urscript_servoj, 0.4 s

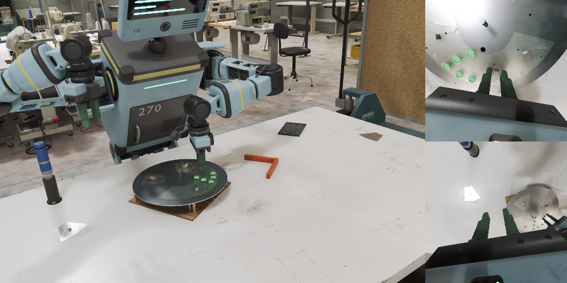R joints 141 73 -75 128 -63 112 34, 350 -328 288, 0 1 -100, -46 89 1, 30. L joints 120 13 -96 106 -93 84 -13, 415 -12 67, 0 0 -100, -95 30 0, 20. Torso joints 347. Base. Camera 1423 -567 645, -79 47 -39, 53 84 -6
servoj([2.4634, 1.2702, -1.3173, 2.2284, -1.1010, 1.9495, 0.5856]) # right
rq_move(186) # right
servoj([2.0973, 0.2191, -1.6832, 1.8506, -1.6154, 1.4652, -0.2348]) # left
rq_move(209) # left
set_torso([0.347])
set_base([0.000, 0.000, 0.0000])

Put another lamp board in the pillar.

servoj([2.4635, 1.2695, -1.3174, 2.2286, -1.1008, 1.9494, 0.5865]) # right
servoj([2.1673, 0.2507, -1.6096, 1.8865, -1.5278, 1.5305, -0.2178]) # left
